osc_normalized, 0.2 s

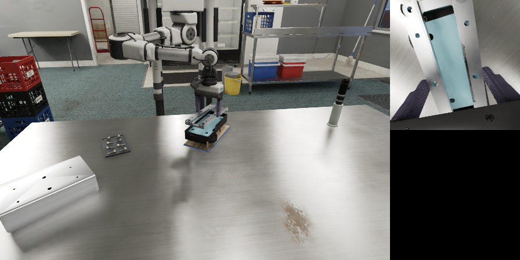R 594 69 117, 3 -2 -100, -61 -79 0, 86. Base. Camera 1500 -92 520, -88 10 -47, 12 99 -1

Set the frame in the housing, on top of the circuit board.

[-0.021, -0.004, -0.070, -0.001, -0.010, 0.043, -0.38, 0.000, 0.000, 0.000]
